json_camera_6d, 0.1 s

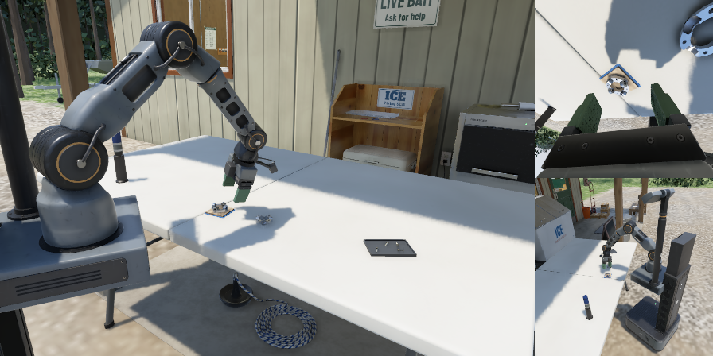R -101 38 1114, -30 84 44, 46 54 -70, 77. Base. Camera 475, 0 -95 -32
{"arm": {"position": [-0.101, 0.038, 1.114], "rotation": [0.832, 0.007, 0.555, 0.464, 0.539, -0.703], "gripper": 0.077}, "base": [0.000, 0.000, 0.000]}

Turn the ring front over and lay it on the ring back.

{"arm": {"position": [-0.076, 0.042, 1.100], "rotation": [0.866, 0.245, 0.436, 0.217, 0.600, -0.770], "gripper": 0.080}, "base": [0.000, 0.000, 0.000]}
